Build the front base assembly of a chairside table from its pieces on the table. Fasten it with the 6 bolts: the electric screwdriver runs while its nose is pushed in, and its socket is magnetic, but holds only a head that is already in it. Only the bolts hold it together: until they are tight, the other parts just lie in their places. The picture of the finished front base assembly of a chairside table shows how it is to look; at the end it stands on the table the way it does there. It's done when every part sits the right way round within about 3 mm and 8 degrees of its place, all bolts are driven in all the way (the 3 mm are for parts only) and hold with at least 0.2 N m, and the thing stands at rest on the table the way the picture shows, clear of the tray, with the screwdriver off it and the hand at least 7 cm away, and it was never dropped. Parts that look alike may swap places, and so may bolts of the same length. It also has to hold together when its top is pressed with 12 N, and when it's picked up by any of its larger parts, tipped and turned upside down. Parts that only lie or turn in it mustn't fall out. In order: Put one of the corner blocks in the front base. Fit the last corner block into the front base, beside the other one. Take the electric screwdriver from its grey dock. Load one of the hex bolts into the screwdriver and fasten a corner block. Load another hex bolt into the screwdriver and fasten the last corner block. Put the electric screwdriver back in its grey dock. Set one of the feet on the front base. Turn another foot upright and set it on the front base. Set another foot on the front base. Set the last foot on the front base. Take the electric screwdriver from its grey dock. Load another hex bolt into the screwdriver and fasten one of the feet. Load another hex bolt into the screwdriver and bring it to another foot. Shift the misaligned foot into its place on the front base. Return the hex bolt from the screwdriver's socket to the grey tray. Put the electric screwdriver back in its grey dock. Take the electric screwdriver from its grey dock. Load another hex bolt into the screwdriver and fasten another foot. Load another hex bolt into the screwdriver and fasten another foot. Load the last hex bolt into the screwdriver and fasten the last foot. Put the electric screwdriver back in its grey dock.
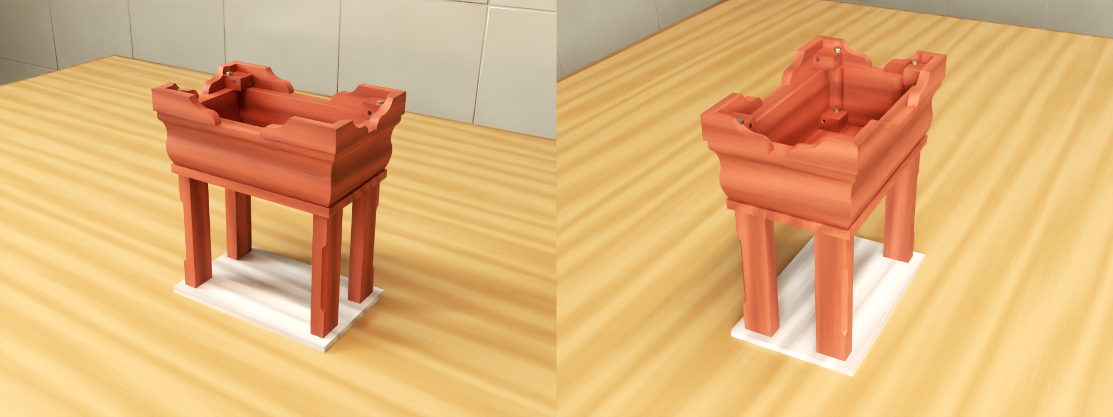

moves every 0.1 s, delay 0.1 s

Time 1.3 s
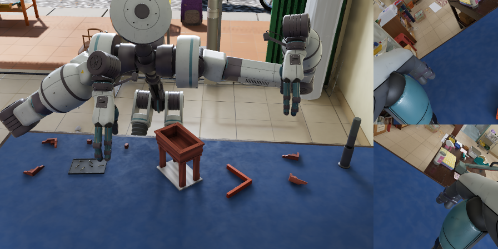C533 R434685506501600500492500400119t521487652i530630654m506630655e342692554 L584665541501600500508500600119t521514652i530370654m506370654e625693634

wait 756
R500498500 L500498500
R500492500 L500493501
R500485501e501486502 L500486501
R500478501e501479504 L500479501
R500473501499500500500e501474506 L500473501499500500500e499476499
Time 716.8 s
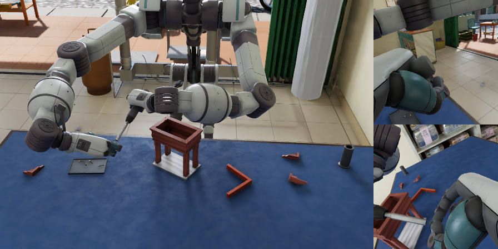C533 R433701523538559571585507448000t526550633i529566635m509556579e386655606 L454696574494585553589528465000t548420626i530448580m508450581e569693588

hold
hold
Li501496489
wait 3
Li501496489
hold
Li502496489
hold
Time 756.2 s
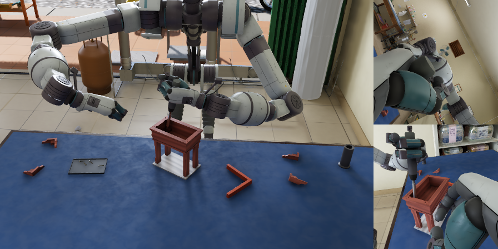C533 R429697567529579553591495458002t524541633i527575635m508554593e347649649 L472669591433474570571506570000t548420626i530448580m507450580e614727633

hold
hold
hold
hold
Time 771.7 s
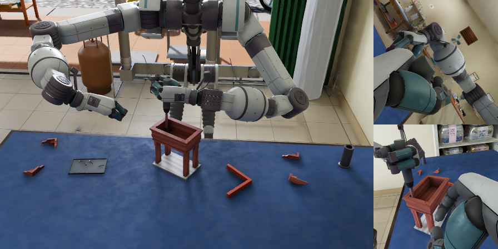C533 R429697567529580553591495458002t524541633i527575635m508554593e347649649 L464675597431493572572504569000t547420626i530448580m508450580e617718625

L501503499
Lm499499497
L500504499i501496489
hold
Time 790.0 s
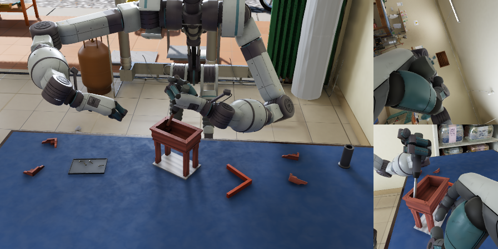C533 R429697567529579553591495458002t524541633i527575635m508554593e347649649 L481667584439455565570510571000t547420625i530448580m508450580e608736642

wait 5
Lm500499497
hold
hold
hold
hold
Li501496490
hold
Lt497491492
hold
hold
hold
Lt496491493m501499498
hold
R496499500500500501500 L501496499
R486497498499501503500 L505485496t496491494e497500496
R473493496498501506500 L511473493
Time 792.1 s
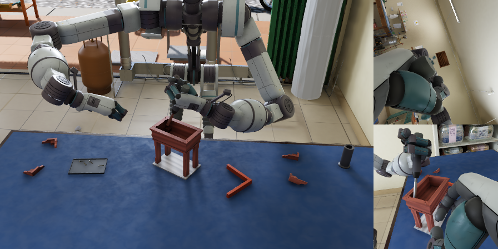C533 R428697567528580553591496458002t524541633i527575635m508554593e347649649 L481666584439455565570509571000t548420625i530448580m508450580e608736642

R461490495496502510500 L518462492499497499500m500500497
R454488493494503513500e493483513 L527460492499494499500
R452488491493504516500 L541471493500492499500
R451487490492504519500 L552485493500492499500m499499498
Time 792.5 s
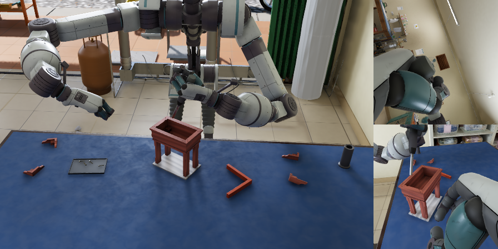C533 R412693564518586548589506455002t524541633i527575635m508554593e344643654 L489652580436456562566509575000t548420625i530448580m508450580e616730640

R451489491491504521500 L556495493500491499500
R450487492491505522500e493484515 L556496492500490499500e525502532
R450488494491505522500 L555499494500490499500
R450488494491505522500 L555501496500489498500m500499498
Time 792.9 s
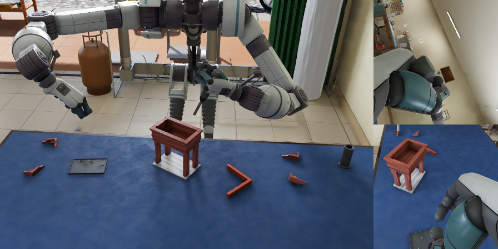C533 R390689560496593537581525447002t524541633i527575635m508554593e342638660 L512649576427457552555508583000t548420625i530448580m507450580e628729653

R450487492491504522500 L556500496499488498500
R452487491491504521500e497489510 L556499495499488498500
R455489491492504519500 L556498493500488498500i502496489e517496534
R458490492493503516500e498492508 L556498493500487497500m501499498
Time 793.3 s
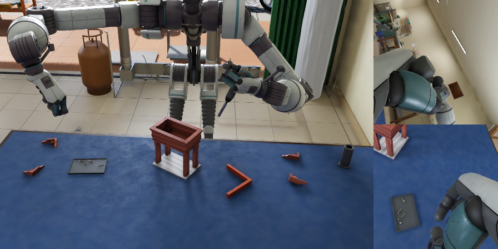C533 R369684557471592527568539438002t524541633i527575635m508554593e340634664 L534649574417459539540507591000t548420625i530448580m507450580e639725668

R463494494495502513500 L556501494500487497500e515498533
R468489493495501510500e499493504 L557497495499487496500
R474498496498501507500 L556504495501487496500e518494532
R481491496498501505500e500493502 L556497495500486496500
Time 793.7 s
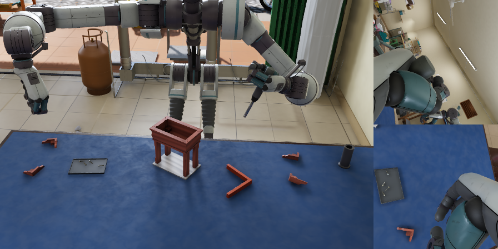C533 R354681555458588522559545433002t524541633i527575635m508554593e340633666 L556649570410464523523505597000t548420625i530448580m508450580e646721682

R490502500 L555503494501486496500i501496490e516489529
R496497499499500502500e500496501 L555497492500486495500
L554502491501487494500
L554498492500487494500m499499498e513486520
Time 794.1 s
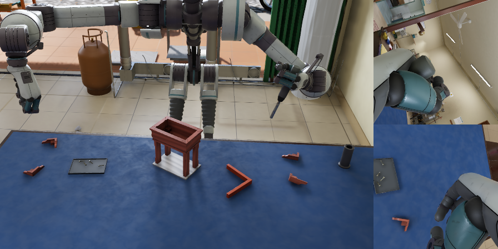C533 R350679554455587522557547432002t524541633i527575635m508554593e340632666 L578649566405469504503503600000t548420625i530448580m508450580e652715694

Re500500500 L555502492501487494500
L555499493501487495500
L555496493501487494500
L554502494502487494500e513486516
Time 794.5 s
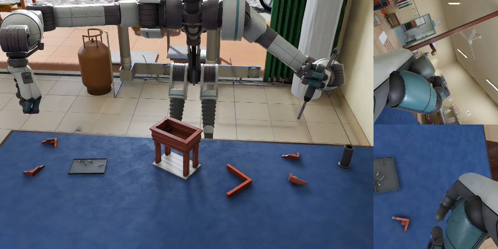C533 R350679554455587521556546432002t524541633i527575635m508554593e340632666 L600649562404477487486502599000t548420625i530448580m507450580e655710701

Re500501500 L554500493502488494500
L554503493502489494500m500499497
L552508494501489494500t496491494
L548522495502489494500i501496490e503499510
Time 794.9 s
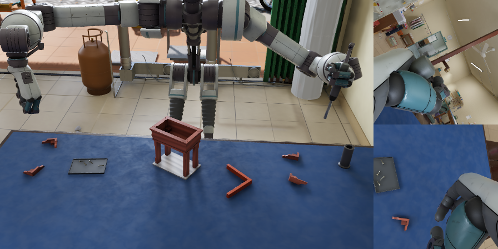C533 R350679554455587521556546432002t524541633i527575635m508554593e340632666 L623650558406485471470502595000t548420625i530448580m507450580e658705705

Re500500500 L542529495502490494500
L535535496502491494500m501499498
L527537499502493495500
L520541501502494496500
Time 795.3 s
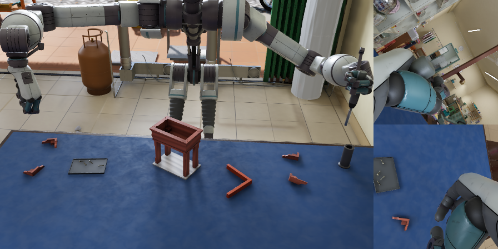C533 R350679554455587522556547432002t524541633i527575635m508554593e340632666 L639663556410492458458503591000t548420626i530448580m508450580e656708709

L515536500501495497500e493512508
L511532499501496497500
L507527499
L503518499m500499498
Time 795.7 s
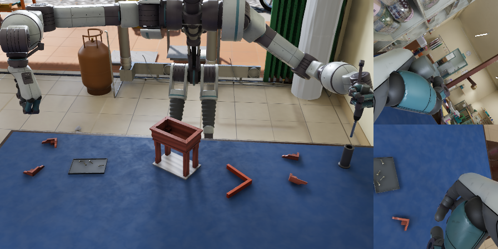C533 R350680554455587522557547432002t524541633i527575635m508554593e340633666 L645678555412495453452503588000t548420626i530448580m508450580e652714711

L501510499
hold
hold
hold
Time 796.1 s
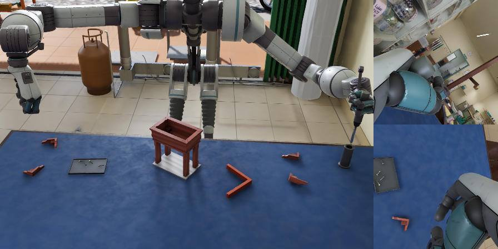C533 R350679554455587522556547432002t524541633i527575635m508554593e340633666 L646682555412495452452503588000t548420626i530448580m508450580e651716710

Lm499499498
Lt496490493i500496490
hold
R500500500
hold
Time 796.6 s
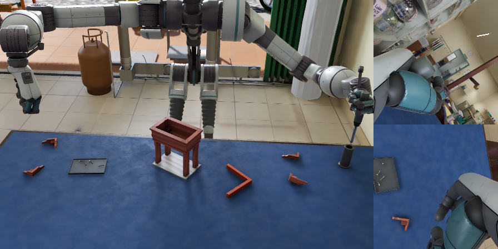C533 R350679554455587522556547432002t524541633i527575635m508554593e340633666 L646682555412495452452503588000t547420626i529447580m507450580e651716711

hold
Li501497490m501499498
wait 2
Li502497490
hold
L499501501
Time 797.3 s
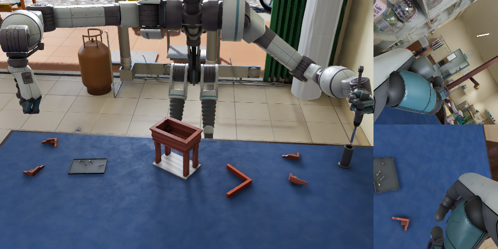C533 R350679554455587522556547432002t524541633i527575635m508554593e340633666 L646682555412495452452503588000t548420626i530448580m508450580e651716711

L500505502501499499500
L500511503
L500516502
L500520501
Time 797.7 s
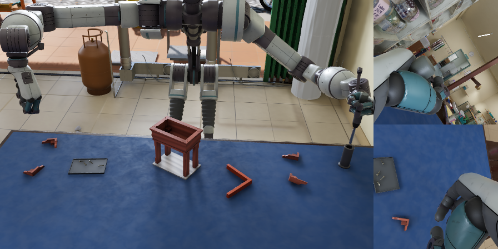C533 R350679554455587522556547432002t524541633i527575635m508554593e340633666 L646686556413496452451503587000t548420626i530448580m508450580e649718712

L501523500i501496490
L501527500
L501527499
L500527499e492509498
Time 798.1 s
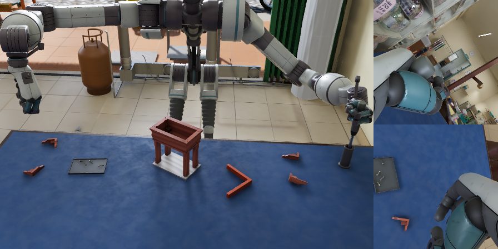C533 R350679554455586522556547432002t524541633i527575635m508554593e340633666 L646696556413496452452503587000t548420626i530448580m508450580e644724711

L500526500m499499498
L499524500
L500519500t496490492
L500513500
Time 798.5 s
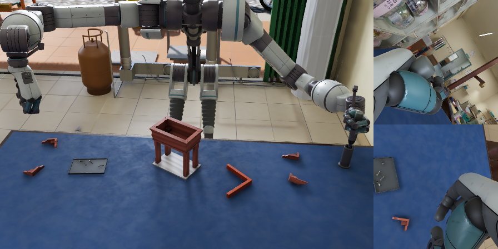C533 R350679554455586522556547432002t524541633i527575635m508554593e340633666 L646706556413495452452503587000t548420626i530448580m507450580e640728710

L500507501i501497490
hold
Lm501499497
hold
hold
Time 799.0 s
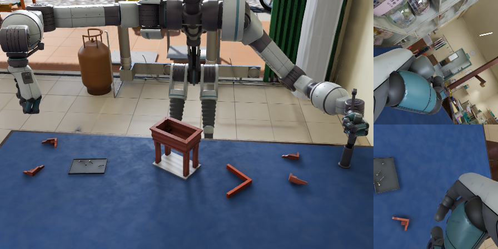C533 R350679554455587522556547432002t524541633i527575635m508554593e340633666 L646708556413496452452503587000t548420626i530448580m508450580e639729710

Lm500499498
L500500500
L500501500
L500503501
L500504501
L500504500
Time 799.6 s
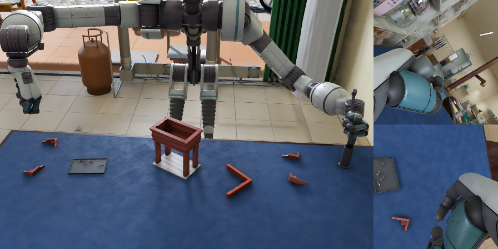C533 R350679554455587522556547432002t524541633i527575635m508554593e340633666 L646709556413496452452503587000t548420626i530448580m508450580e639729710

L499504500i500496490
L499504500
L499504500
L500503500t496491493
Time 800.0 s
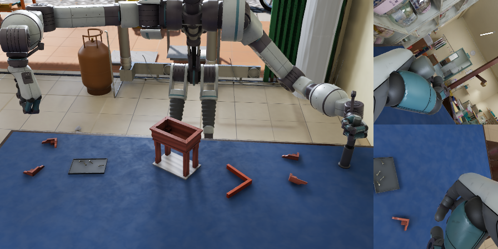C533 R350679554455587522556547432002t524541633i527575635m508554593e340633666 L646711556413496452452503587000t547420625i530448580m508450580e638730709

L500503500
Li501497490
hold
L501501500
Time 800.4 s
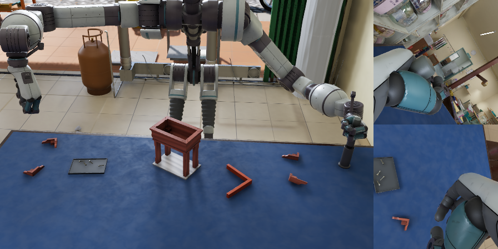C533 R350679554455587522556547432002t524541633i527575635m508554593e340633666 L646712556413497452452503587000t547420625i530448580m508450580e638730710

hold
hold
L500500500i501497490
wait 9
Lt499500501i500501500m500500499
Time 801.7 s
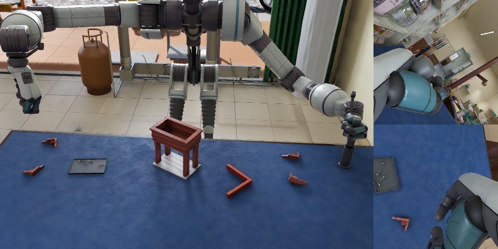C533 R350679554455587522556547432002t524541633i527575635m508554593e340633666 L646712556413497452452503587000t547420625i530448580m508450580e638730710

Lt499507508i500506514m500501505
Lt498529522i500500547m500500526
Lt485558527i501465571m499468562
Lt481568518i504423560m498428566
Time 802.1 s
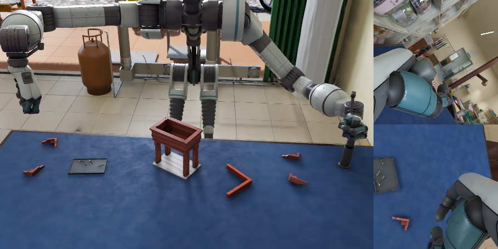C533 R350679554455587522556547432002t524541633i527575635m508554593e340633666 L646712556413497452452503587000t546451648i530449628m507449612e638730710

Lt481556506i501431529
Lt486537497i499458501m499457511
Lt491519496i498484496m500478500
hold
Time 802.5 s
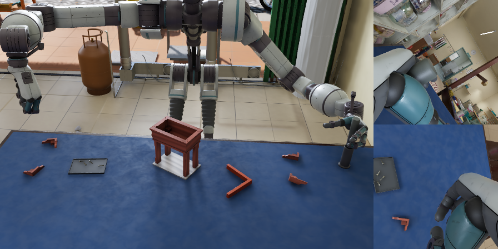C533 R350679554455587522556547432002t524541633i527575635m508554593e340633666 L646712556412497452452503587112t524510653i530377656m506378655e638730709

hold
hold
L501500500
L508498504
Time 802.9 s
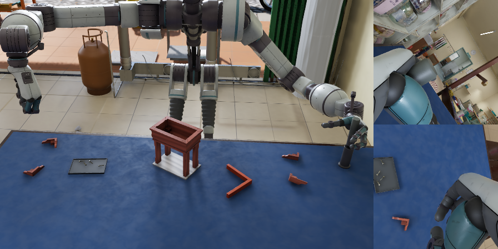C533 R350679554455587522556547432002t524541633i527575635m508554593e340633666 L646712556412497452452503588119t522513652i530375655m506370655e638730709

L516494509
L517482509
L513469506
L507460503
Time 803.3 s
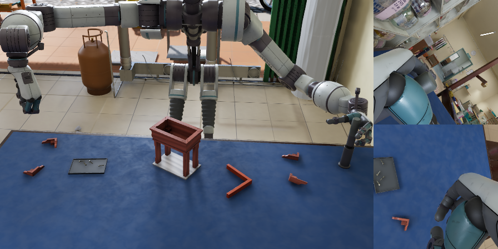C533 R350679554455587522556547432002t524541633i527575635m508554593e340633666 L652705559413496452452503587119t522513652i530375655m506370655e641727711

L504459503e518480505
L502460502
L501463501
L500469500
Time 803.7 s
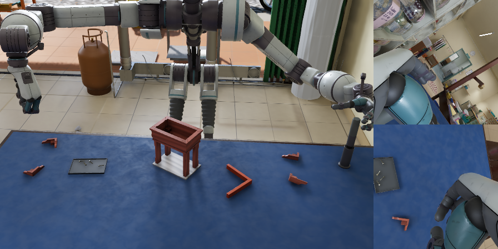C533 R350679554455587522557547432002t524541633i527575635m508554593e340633666 L653689560413497452452503587119t522513652i530375655m506370655e648719713

L500475500
L500485500
hold
hold
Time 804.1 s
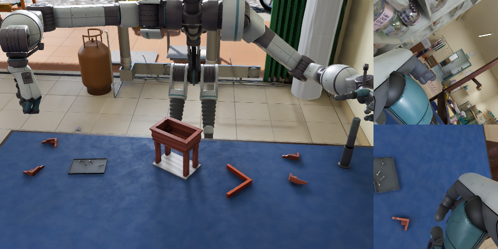C533 R350679554455587522556547432002t524541633i527575635m508554593e340633666 L653682560413497452452503587119t522513652i530375655m506370655e651716713

hold
hold
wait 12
L500497500
L500489500e507492501
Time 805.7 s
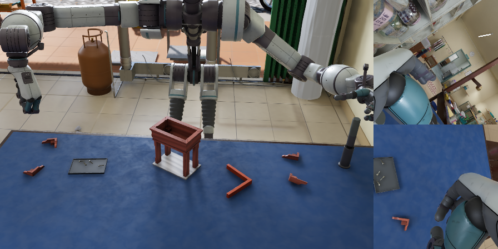C533 R350679554455587522556547432002t524541633i527575635m508554593e340633666 L653682559413496452452503587119t522513652i530375655m506370655e651716713

L500484500
L500488500
hold
hold
